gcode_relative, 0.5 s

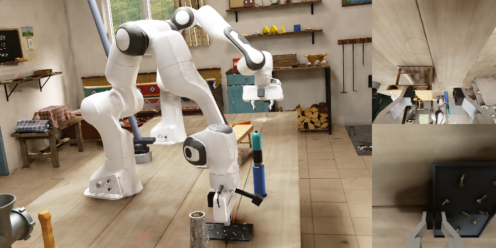R 502 -627 18, 0 0 -100, -3 -100 0, 3. L 541 336 164, -6 -42 -91, 99 -14 0, 60. Camera 720 -1784 579, -26 94 -22, 97 24 -9

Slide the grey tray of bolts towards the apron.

T1 G91 G1 X0.3 Y20.7 Z-0.6 A0.0 B0.0 C0.0 S5.0
